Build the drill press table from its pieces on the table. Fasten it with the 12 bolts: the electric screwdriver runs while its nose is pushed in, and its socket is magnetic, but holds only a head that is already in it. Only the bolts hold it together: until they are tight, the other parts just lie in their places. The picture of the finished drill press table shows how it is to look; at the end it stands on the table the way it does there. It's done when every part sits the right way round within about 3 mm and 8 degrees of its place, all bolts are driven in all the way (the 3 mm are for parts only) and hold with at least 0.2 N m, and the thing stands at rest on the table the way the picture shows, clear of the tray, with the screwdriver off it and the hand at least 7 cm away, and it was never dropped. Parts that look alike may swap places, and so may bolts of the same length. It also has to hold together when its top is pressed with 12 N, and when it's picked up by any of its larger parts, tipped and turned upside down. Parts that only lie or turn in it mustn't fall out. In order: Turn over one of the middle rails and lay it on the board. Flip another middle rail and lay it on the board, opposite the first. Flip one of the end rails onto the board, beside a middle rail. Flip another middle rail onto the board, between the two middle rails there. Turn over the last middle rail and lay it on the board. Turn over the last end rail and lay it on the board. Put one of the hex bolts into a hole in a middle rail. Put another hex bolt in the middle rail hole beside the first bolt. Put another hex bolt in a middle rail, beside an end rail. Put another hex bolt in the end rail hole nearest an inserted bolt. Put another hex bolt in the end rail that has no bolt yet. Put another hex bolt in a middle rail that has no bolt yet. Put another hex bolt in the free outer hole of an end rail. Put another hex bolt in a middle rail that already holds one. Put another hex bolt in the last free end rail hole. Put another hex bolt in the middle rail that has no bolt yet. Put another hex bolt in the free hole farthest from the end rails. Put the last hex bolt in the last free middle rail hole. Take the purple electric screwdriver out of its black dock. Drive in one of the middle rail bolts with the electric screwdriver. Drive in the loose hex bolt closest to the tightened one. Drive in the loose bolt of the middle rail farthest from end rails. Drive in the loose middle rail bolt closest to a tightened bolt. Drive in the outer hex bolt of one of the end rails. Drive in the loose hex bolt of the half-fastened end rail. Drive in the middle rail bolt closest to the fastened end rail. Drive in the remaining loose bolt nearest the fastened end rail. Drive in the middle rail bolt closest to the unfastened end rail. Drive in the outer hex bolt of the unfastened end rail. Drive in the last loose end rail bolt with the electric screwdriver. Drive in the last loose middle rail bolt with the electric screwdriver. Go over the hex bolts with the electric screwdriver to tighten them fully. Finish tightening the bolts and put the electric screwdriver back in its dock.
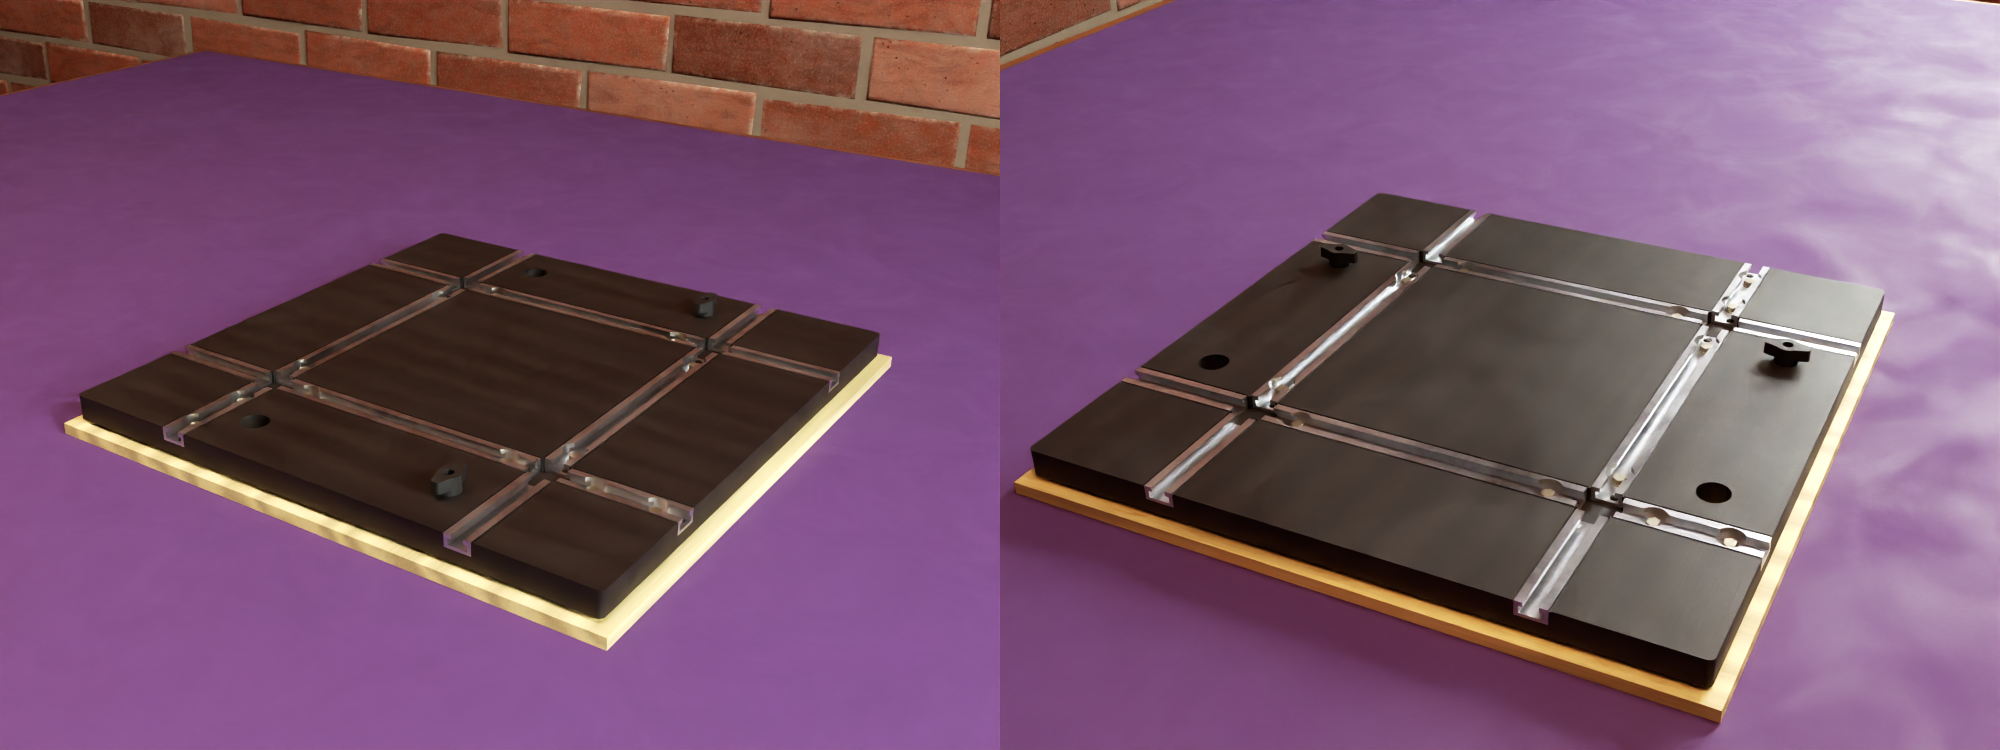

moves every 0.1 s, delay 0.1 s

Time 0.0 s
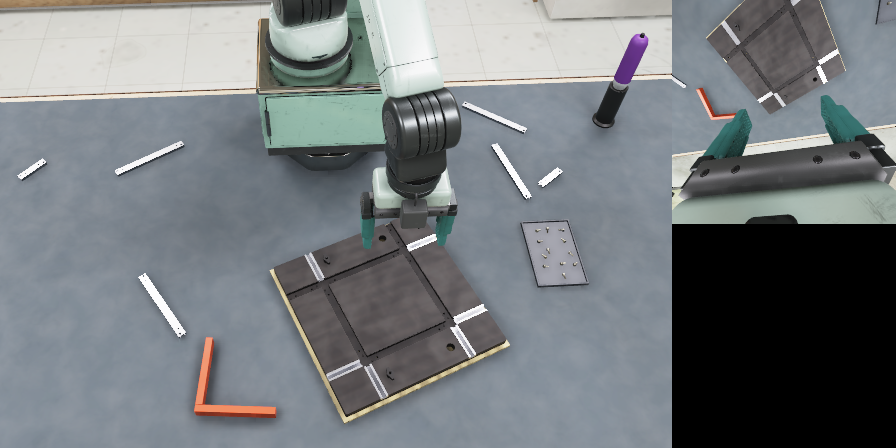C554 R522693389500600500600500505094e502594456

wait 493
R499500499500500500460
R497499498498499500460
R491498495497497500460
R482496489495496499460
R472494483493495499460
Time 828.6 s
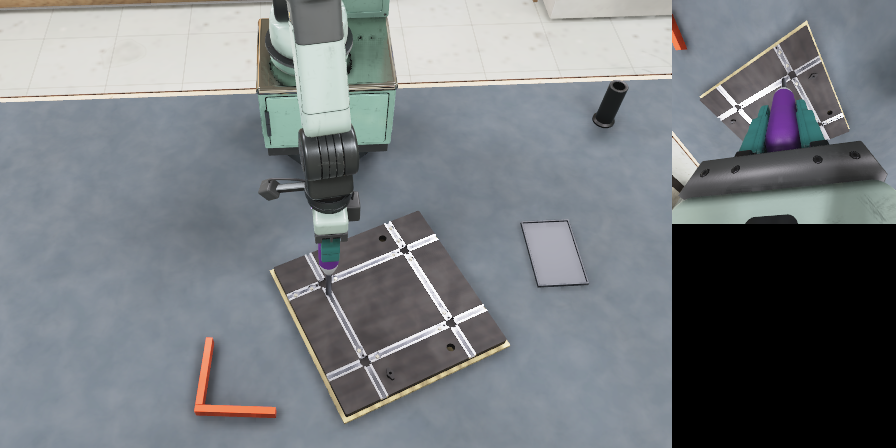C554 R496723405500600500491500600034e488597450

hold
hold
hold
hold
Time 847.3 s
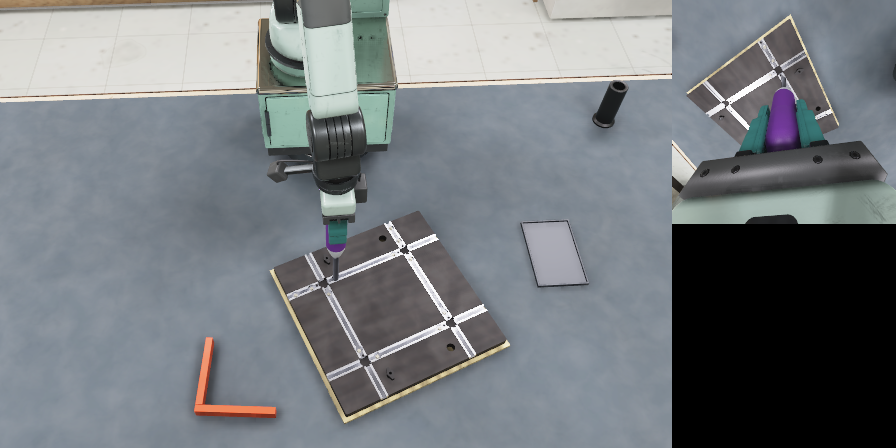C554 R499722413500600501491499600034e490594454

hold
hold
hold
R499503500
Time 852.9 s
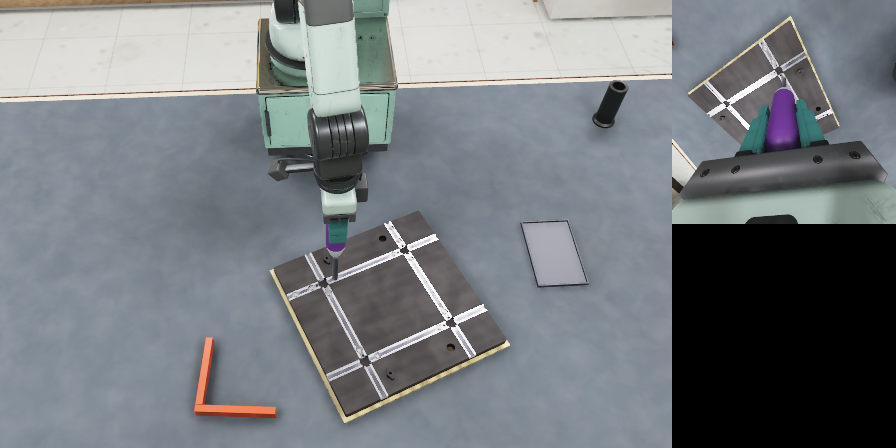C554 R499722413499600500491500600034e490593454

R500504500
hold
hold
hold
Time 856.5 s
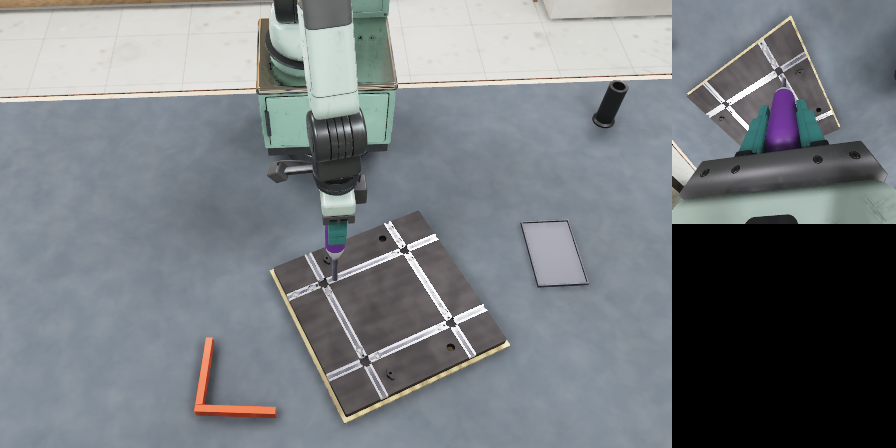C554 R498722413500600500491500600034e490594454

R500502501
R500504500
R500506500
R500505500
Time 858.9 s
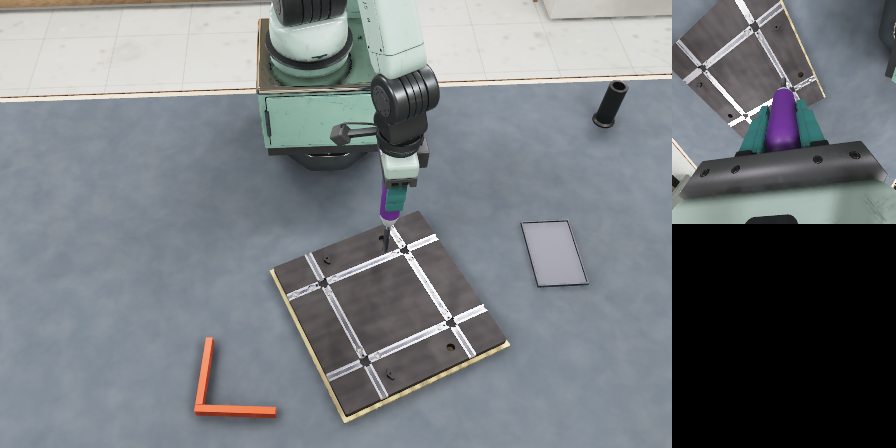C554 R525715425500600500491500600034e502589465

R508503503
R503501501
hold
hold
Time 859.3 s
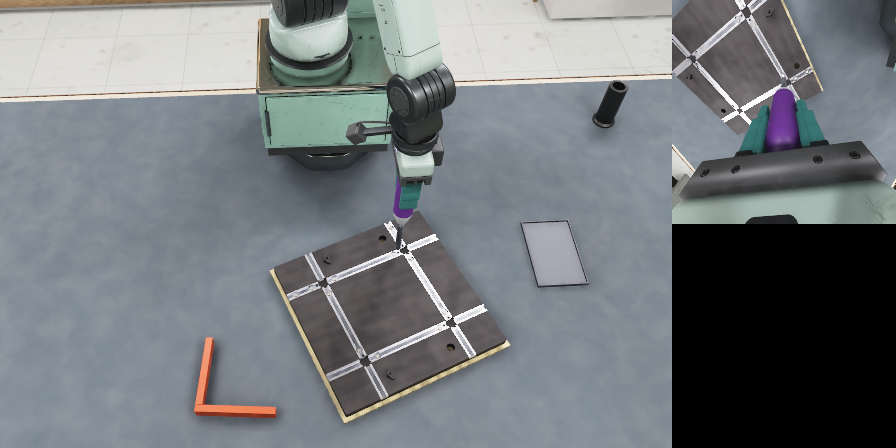C554 R528716426500600500491500600034e503590464

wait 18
R499500500
R496504500
R494507501
R496507501
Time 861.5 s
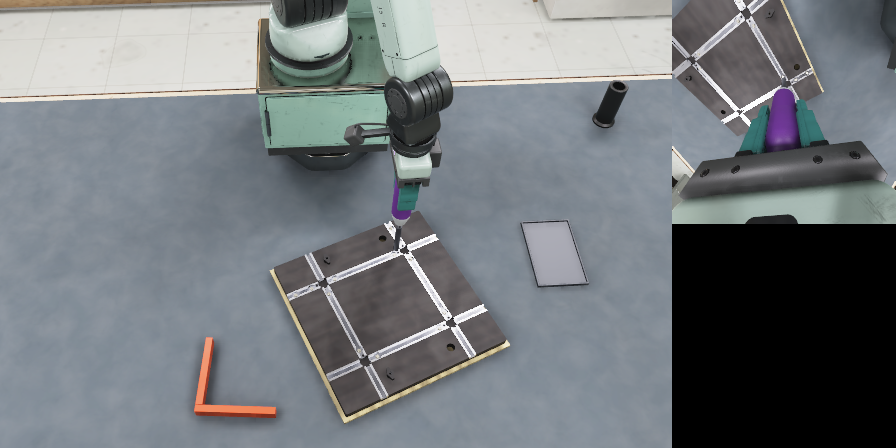C554 R526718426500600500491500600034e503590463

R499505500
R500504500
R500503500
hold
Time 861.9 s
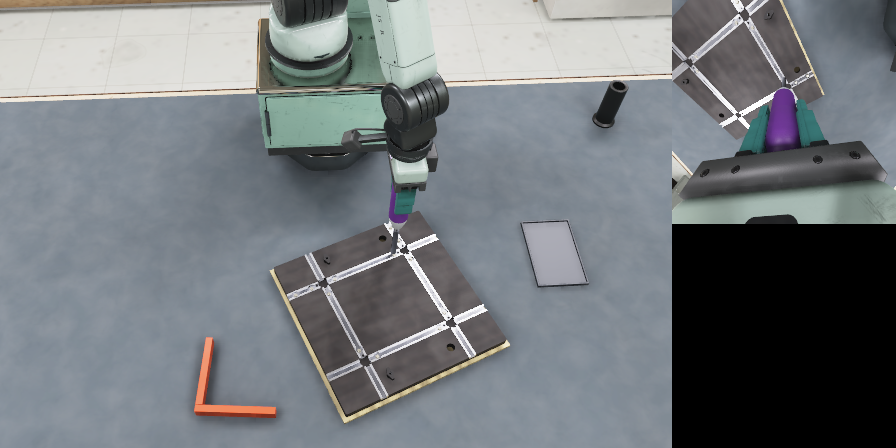C554 R526720426500600500491500600034e504591461

R500500500
R500500501
R499500502
hold
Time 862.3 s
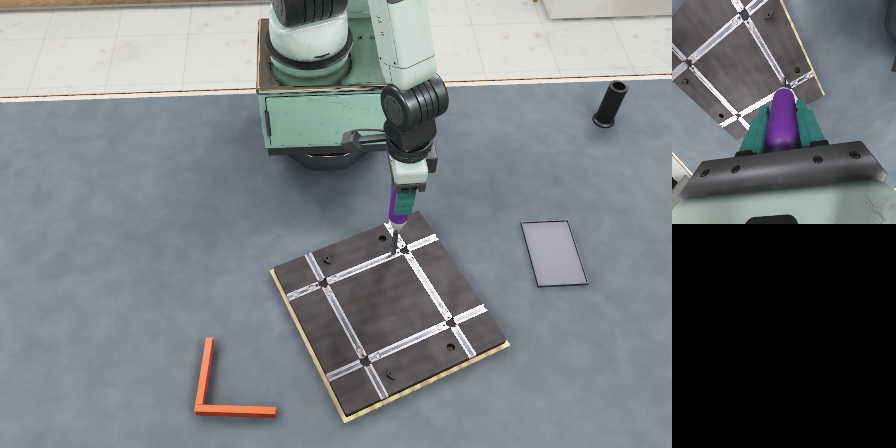C554 R526721427500600500491500600034e504591461

R499500502
R499499501
R500498500
R501498498
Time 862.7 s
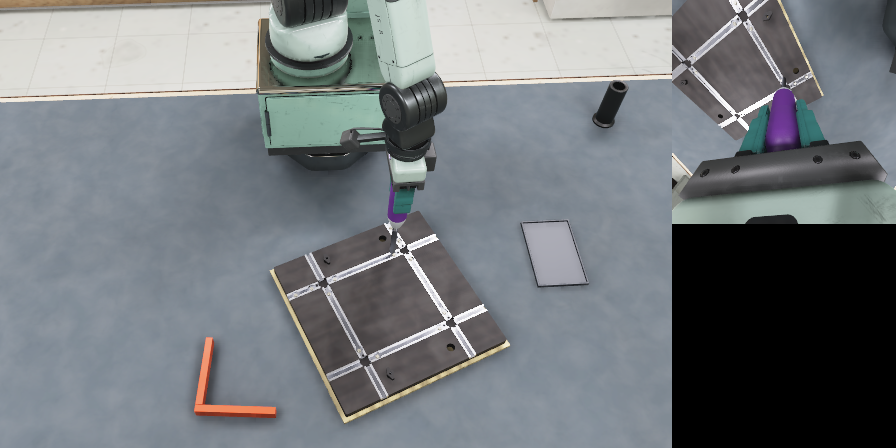C554 R525721427500600500491500600034e504591462

R502499497
hold
R501500499
R501501499
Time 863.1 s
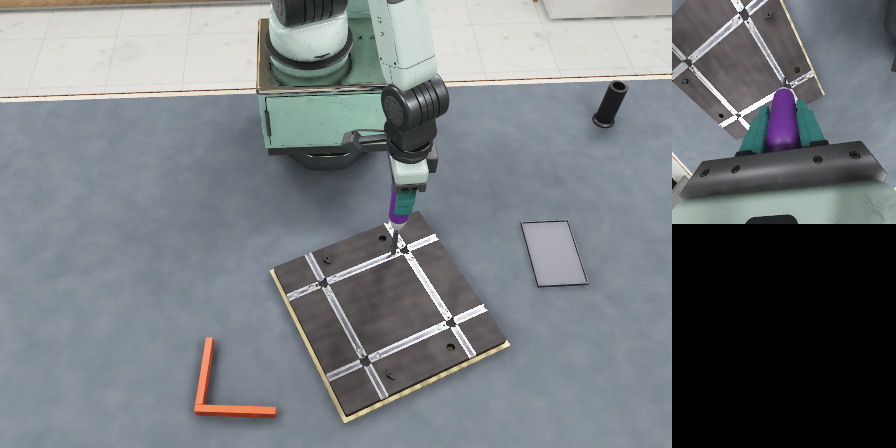C554 R526721426500600500491500600034e504591461

R500501499
R500503500
R500504500
R500505500
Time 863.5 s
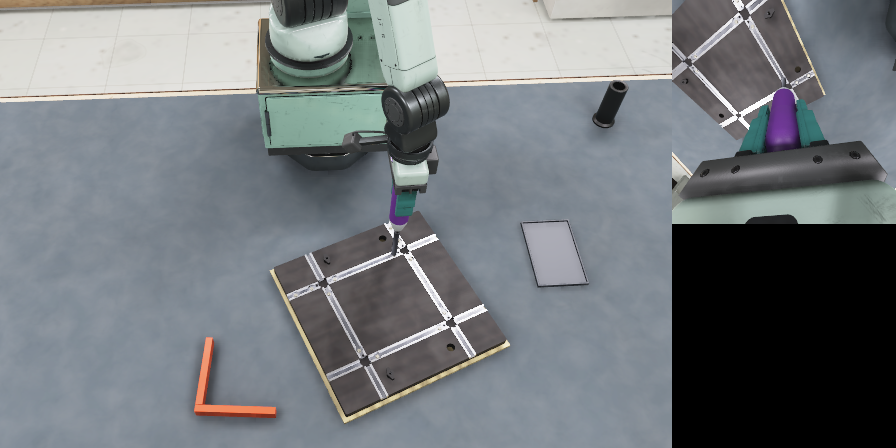C554 R526721426500600500491500600034e504592461

R499506501
hold
R499504501
hold
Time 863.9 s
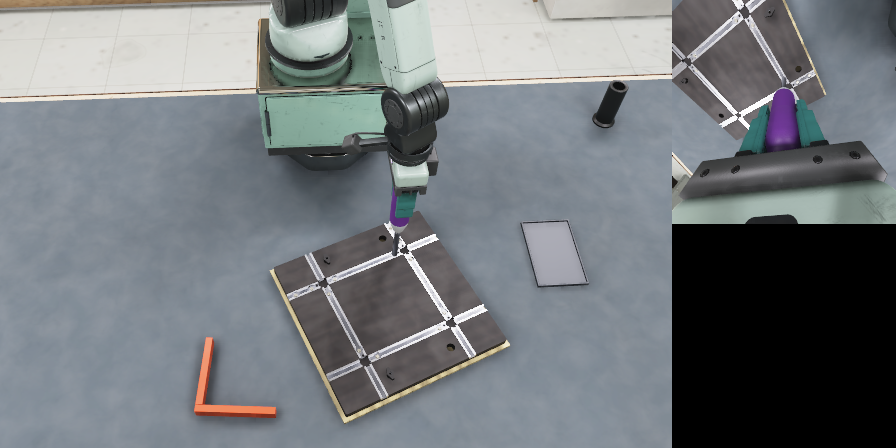C554 R526722426500600500491500600034e505592460

R500504501
hold
hold
R499505501
hold
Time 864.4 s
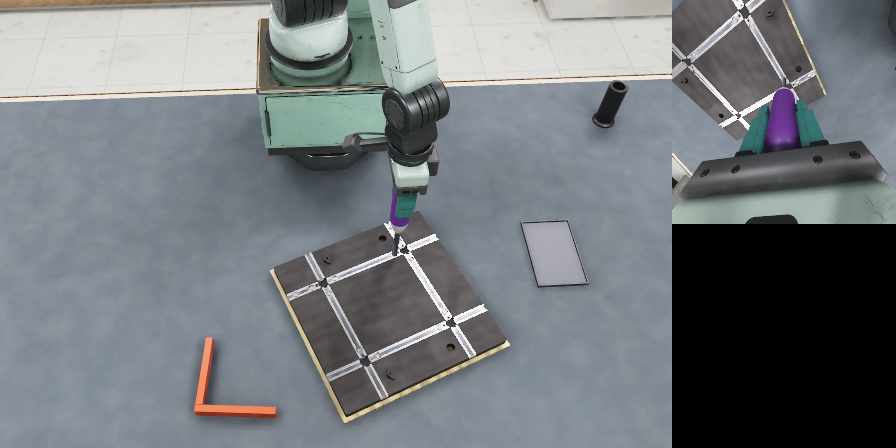C554 R526722426500600500491500600034e505592460

hold
hold
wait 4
R500503501
R500501502
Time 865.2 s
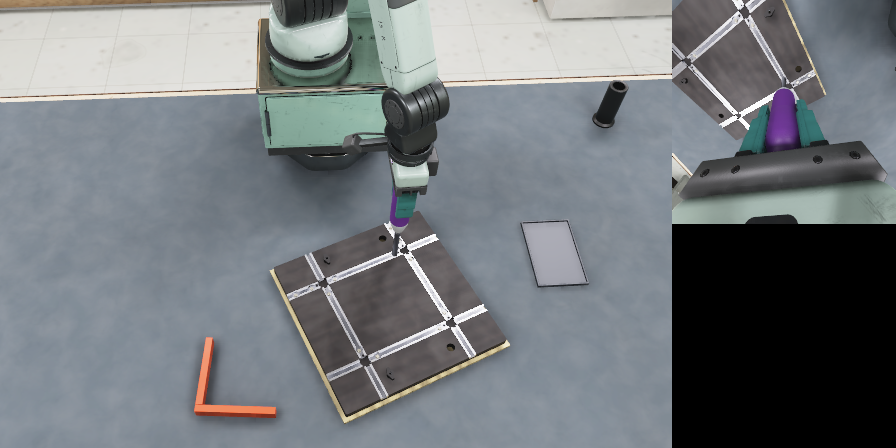C554 R526722426500600500491500600034e505592460

R499498502
R499495502
R499493501
R500491499
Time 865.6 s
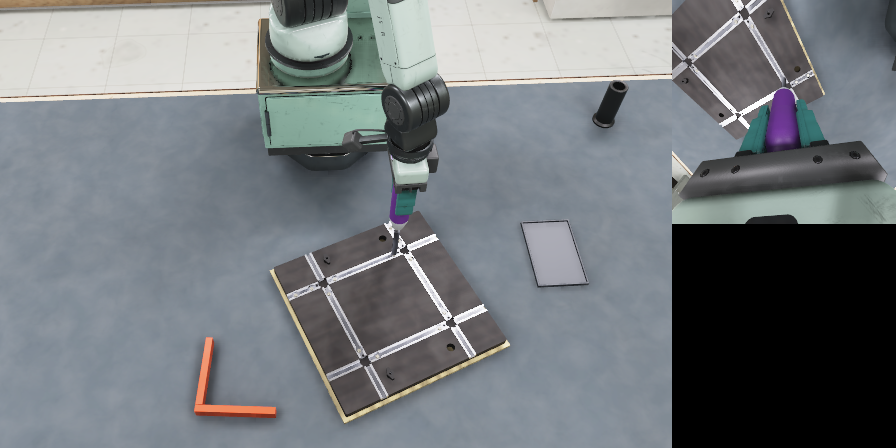C554 R526720426500600500491500600034e504591461

R502490499
R505490500
R505492500
hold
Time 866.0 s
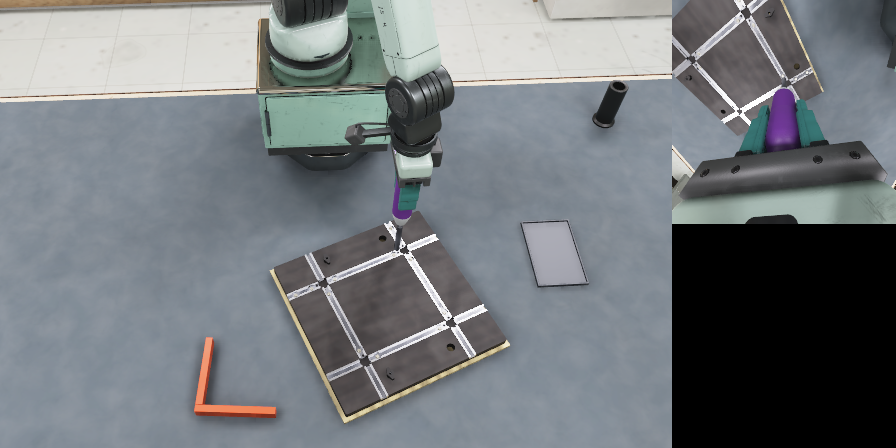C554 R528716426500600500491500600034e503590464

hold
R500499500
hold
hold
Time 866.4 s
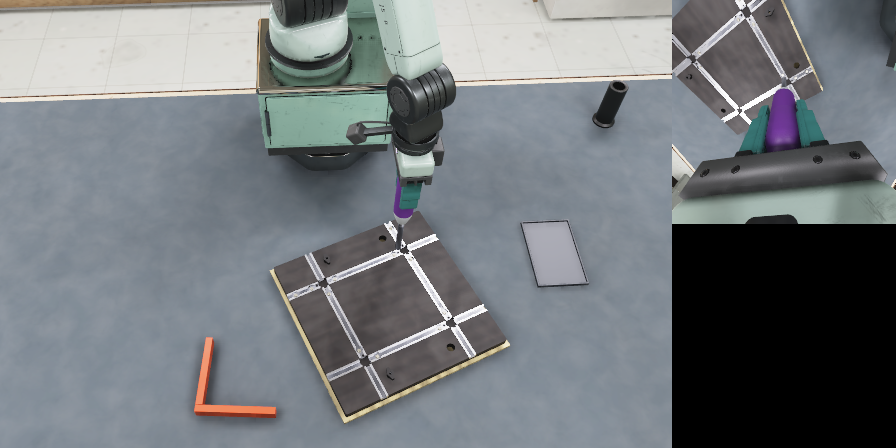C554 R528716426500600500491500600034e503590464

hold
hold
hold
hold
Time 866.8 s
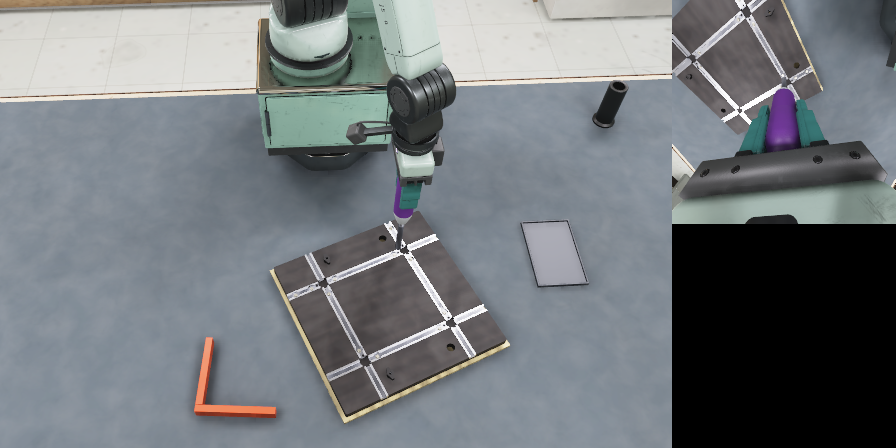C554 R528716426500600500491500600034e503590464

hold
hold
hold
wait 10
R497502500
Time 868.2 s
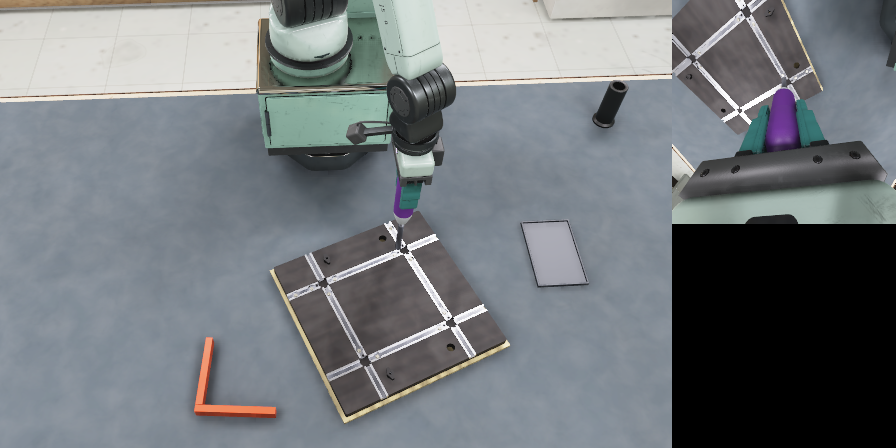C554 R528716426500600500491500600034e503590464

R495506499
R497506499
R500505500
R500503500
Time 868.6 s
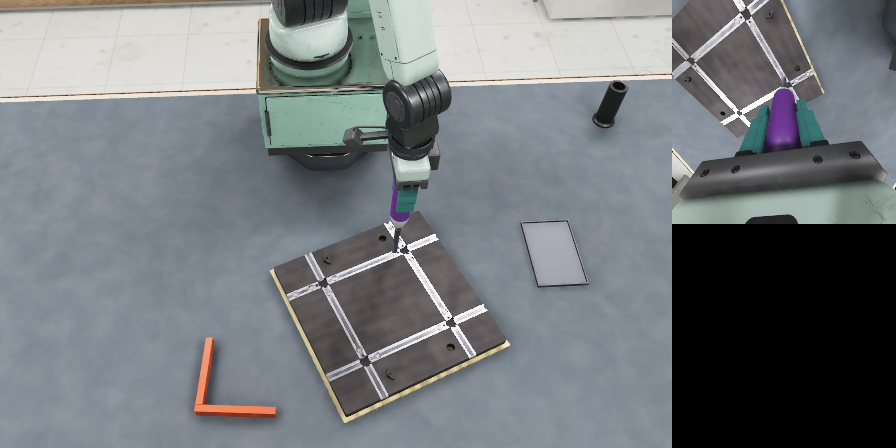C554 R527719426500600500491500600034e504591462

R500502500
hold
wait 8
R499500500
R499501499
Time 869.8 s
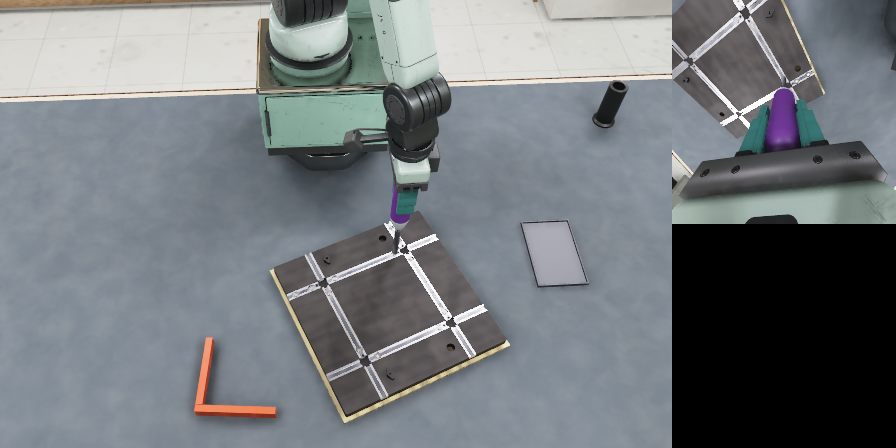C554 R527720426500600500491500600034e504591462

R499502499
hold
R500501500
R500502501
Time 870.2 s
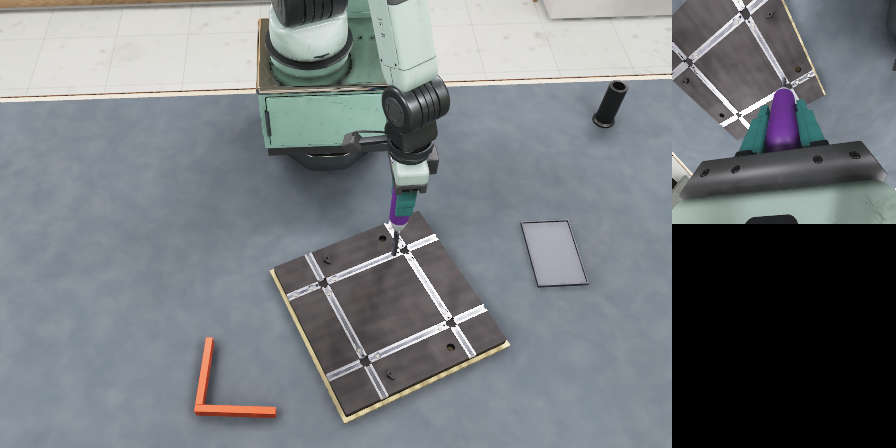C554 R526721426500600500491500600034e504592461

R500503501
R500504501
R500505500
R499505500
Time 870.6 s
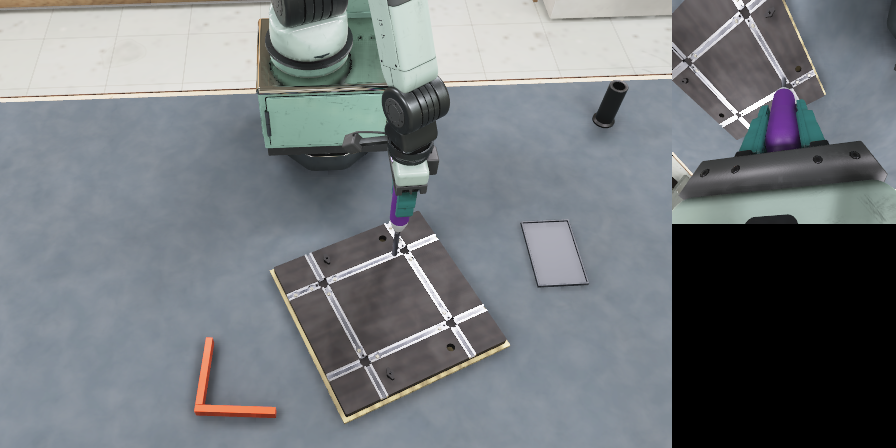C554 R526721426500600500491500600034e505592460

hold
R500504501
hold
hold
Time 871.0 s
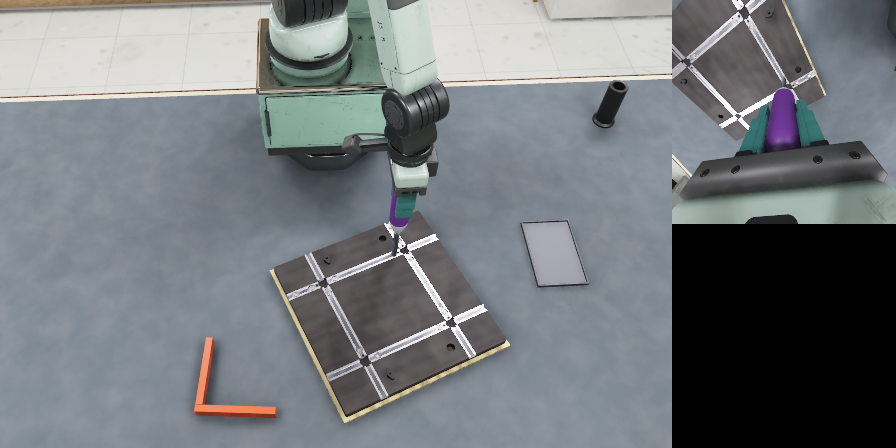C554 R526722426500600500491500600034e505592460

R500503501
hold
hold
hold
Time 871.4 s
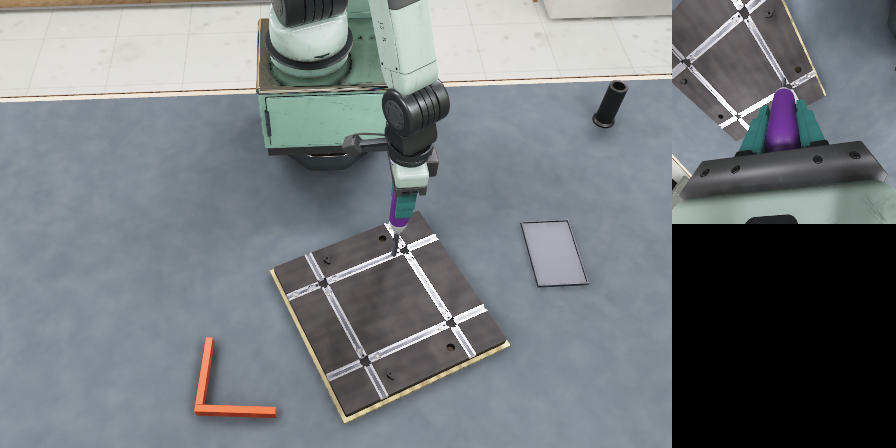C554 R526722426500600500491500600034e505592460

hold
hold
hold
hold
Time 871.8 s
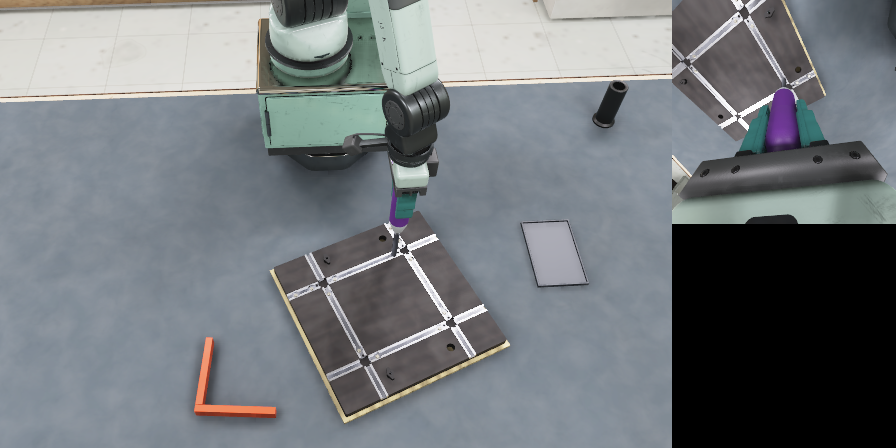C554 R526722426500600500491500600034e505592460

hold
hold
R500503501
hold
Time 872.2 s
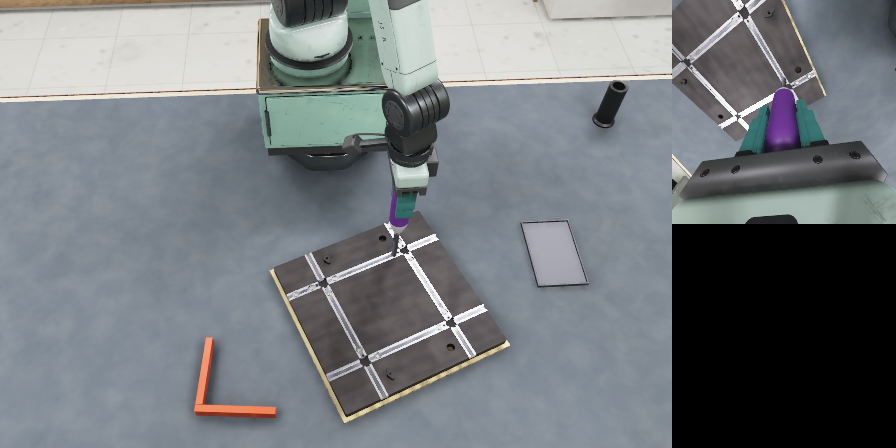C554 R526722426500600500491500600034e505592460

R500504501
hold
hold
R500504500
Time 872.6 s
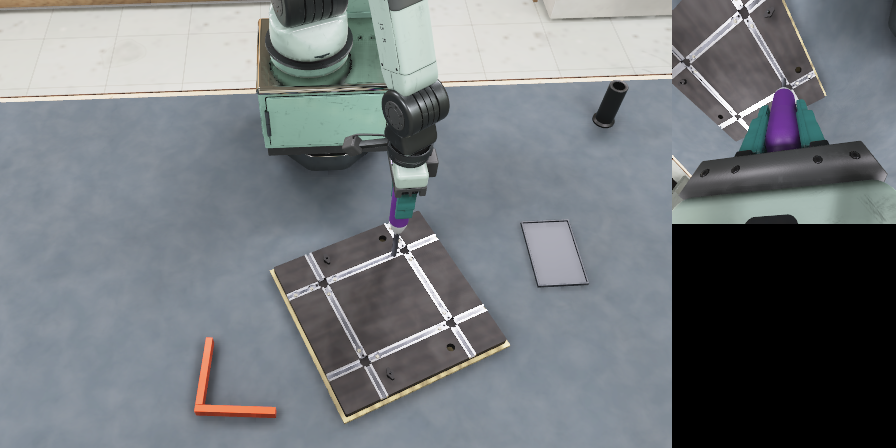C554 R526723426500600500491500600034e505593459

hold
hold
hold
hold
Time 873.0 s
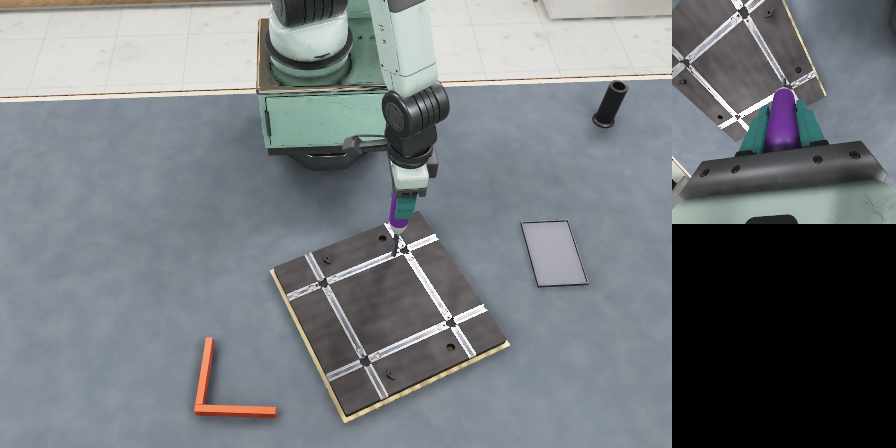C554 R526723426500600500491500600034e505593459

R500504501
hold
hold
hold
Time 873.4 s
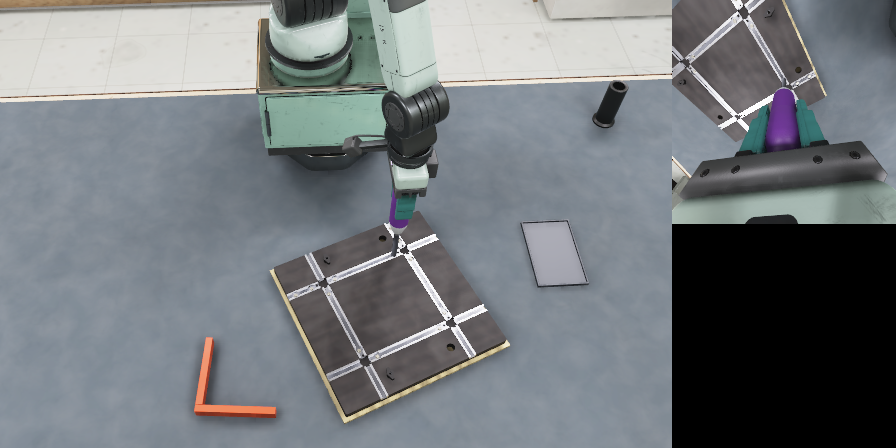C554 R526723426500600500491500600034e505593459

hold
hold
hold
R500503501
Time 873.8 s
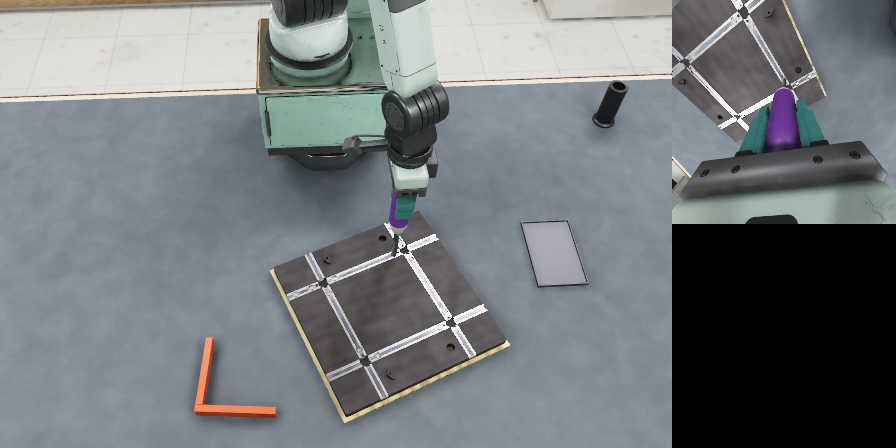C554 R526723426500600500491500600034e505593459

R500501501
R500499500
R500499500
R501499501
R501502501
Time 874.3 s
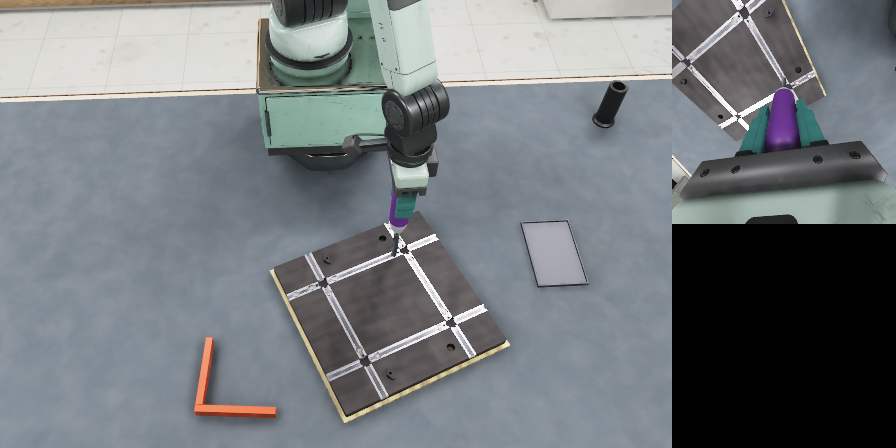C554 R526722426500600500491500600034e505592460

R500504500
R500505500
R500505500
hold
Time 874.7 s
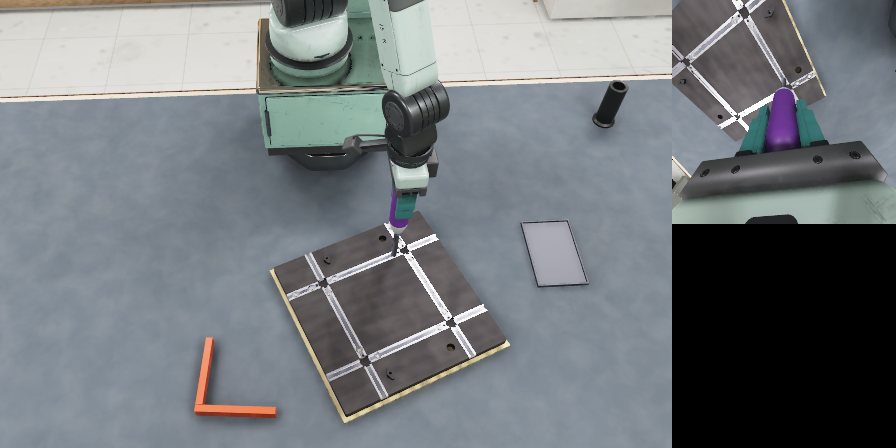C554 R526723426500600500490500600034e505593459

hold
hold
hold
hold
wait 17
